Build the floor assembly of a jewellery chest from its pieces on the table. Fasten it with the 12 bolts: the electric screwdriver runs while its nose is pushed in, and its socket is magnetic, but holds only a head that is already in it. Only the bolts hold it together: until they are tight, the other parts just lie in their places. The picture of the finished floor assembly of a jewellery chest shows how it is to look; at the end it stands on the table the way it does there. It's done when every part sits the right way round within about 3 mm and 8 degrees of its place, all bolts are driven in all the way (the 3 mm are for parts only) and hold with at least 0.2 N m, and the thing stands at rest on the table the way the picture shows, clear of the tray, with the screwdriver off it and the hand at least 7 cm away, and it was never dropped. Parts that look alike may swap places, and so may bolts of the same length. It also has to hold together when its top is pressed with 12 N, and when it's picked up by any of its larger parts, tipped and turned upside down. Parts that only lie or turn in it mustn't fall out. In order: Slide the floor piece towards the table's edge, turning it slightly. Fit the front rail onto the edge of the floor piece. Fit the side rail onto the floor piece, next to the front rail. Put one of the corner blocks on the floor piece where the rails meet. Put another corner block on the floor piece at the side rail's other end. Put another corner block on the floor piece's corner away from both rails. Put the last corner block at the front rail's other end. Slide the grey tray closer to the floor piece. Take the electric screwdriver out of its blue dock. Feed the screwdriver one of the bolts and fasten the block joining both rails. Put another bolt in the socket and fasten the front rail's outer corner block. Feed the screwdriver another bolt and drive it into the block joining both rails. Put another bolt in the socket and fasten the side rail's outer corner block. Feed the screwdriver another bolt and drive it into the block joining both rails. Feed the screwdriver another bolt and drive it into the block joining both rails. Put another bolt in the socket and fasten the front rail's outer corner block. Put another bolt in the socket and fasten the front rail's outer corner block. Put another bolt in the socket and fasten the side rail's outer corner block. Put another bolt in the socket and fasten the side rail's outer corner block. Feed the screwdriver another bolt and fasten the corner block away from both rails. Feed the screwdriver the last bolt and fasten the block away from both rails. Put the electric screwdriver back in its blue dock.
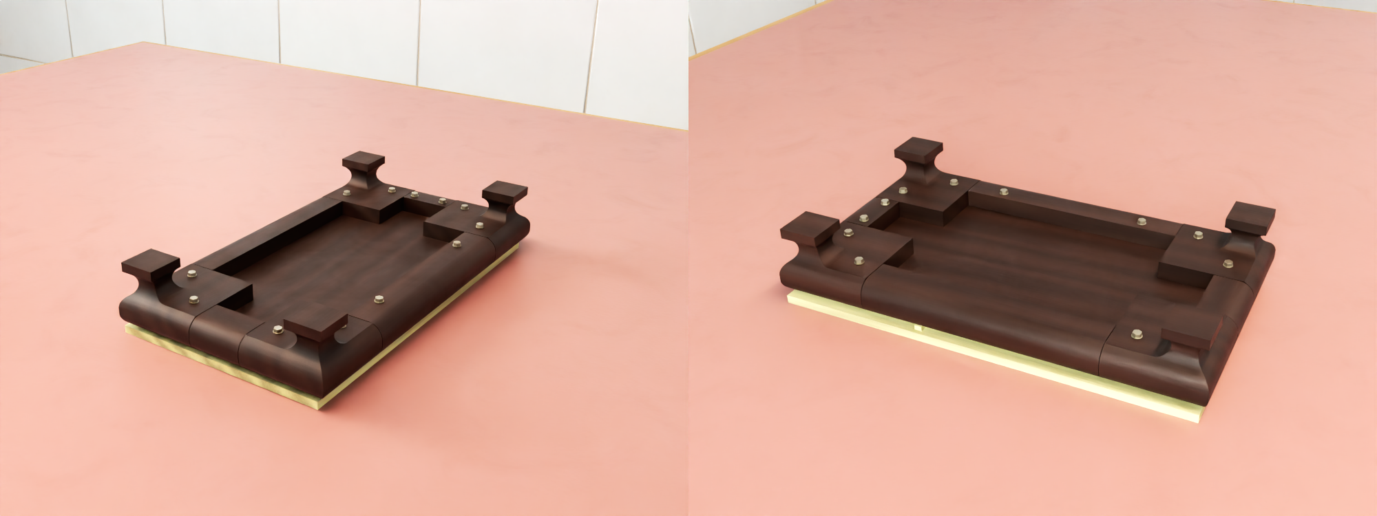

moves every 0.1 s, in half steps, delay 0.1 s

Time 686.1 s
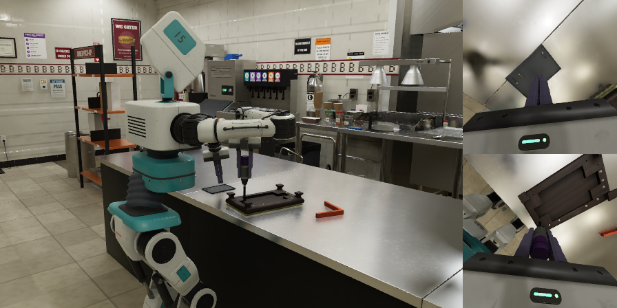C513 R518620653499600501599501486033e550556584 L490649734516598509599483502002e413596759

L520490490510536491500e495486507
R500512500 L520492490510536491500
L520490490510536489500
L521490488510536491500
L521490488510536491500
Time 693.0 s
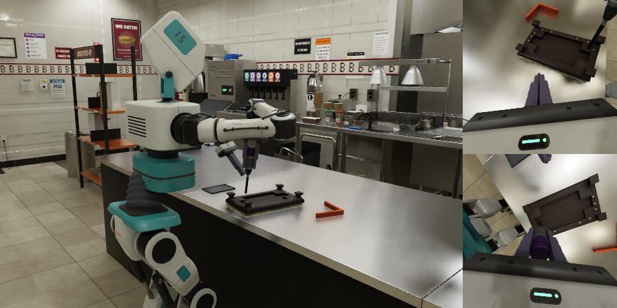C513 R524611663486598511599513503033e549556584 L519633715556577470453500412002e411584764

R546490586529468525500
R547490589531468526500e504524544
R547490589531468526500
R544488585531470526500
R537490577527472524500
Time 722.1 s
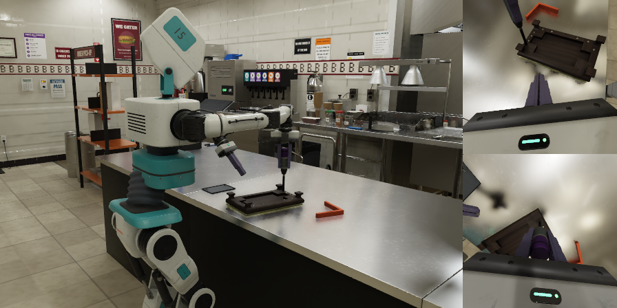C513 R566622702499600500599501486033e541555632 L519633714556578471454500411002e412582764

hold
hold
hold
hold
hold
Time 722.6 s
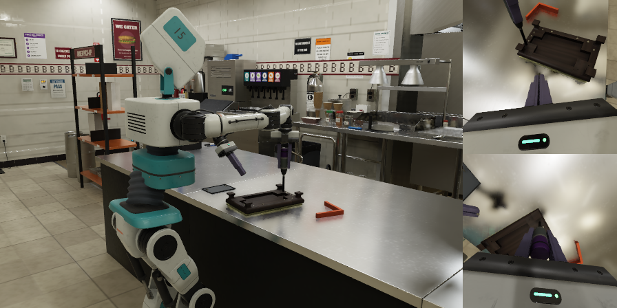C513 R566622702500600501599500486033e541556631 L519633714556578471454500411002e412582764

hold
hold
hold
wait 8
R503510499
R503508499
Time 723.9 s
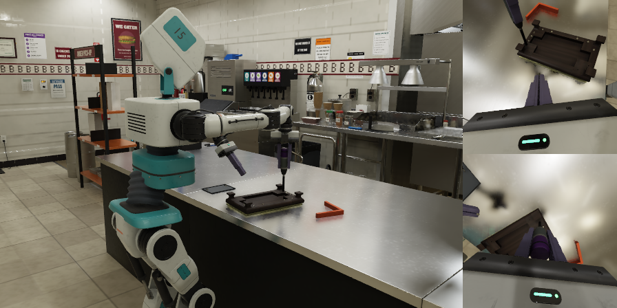C513 R566622702500600501599501486033e541556631 L519633714556578471454500411002e412582764

R501504498500498500500
R501502498
R501496498498498499500
R503488499498498499500
R501478498500498500500
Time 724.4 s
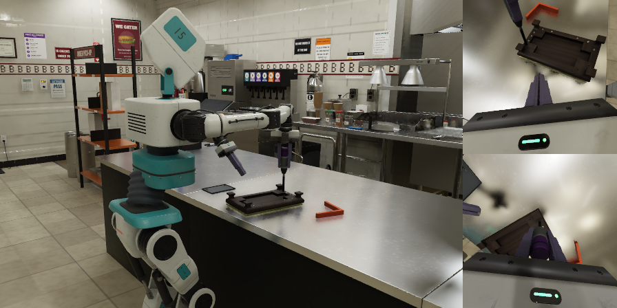C513 R566621702499600500599501488033e541555631 L519633714556578471454500411002e412582764

R499464497502498501500
R491460501505494504500
R485466501509488510500
R477474500517480517500
R469480498524474523500 L500500500
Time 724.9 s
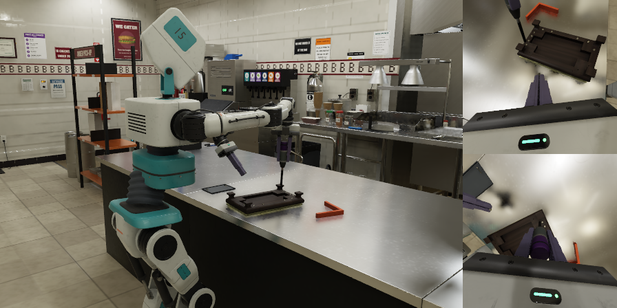C513 R564613702494600506600506495033e542552629 L519633714556578471454500411002e412582764

R463484497529472527500
R461486497530470530500
R461486497530468530500
R461486497530466530500
R460488494529468527500
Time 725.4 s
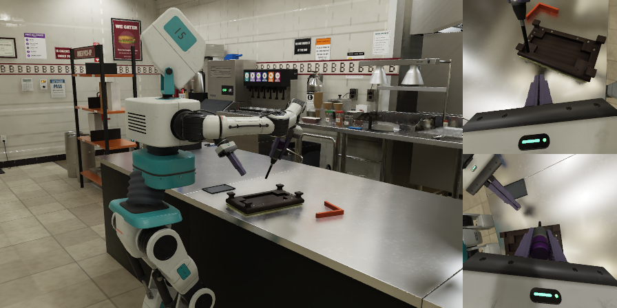C513 R553609701464590526592528528033e547558617 L519633714556578471454500411002e412582764

R460488494529470527500
R463492496524474523500
R468498499519480519500
R473504503512486513500
R480506503506492506500
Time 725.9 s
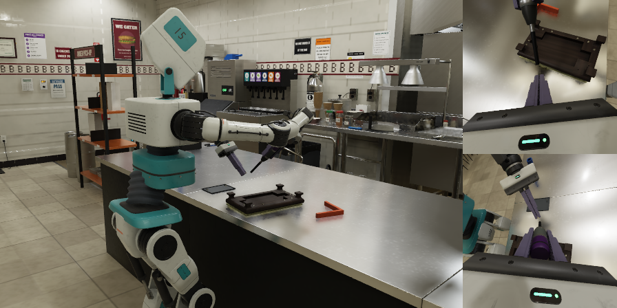C513 R544607701439572533574537556033e548567614 L519633715556578471454500411002e412582764

R489504502
hold
hold
hold
R500500500502500501500
hold
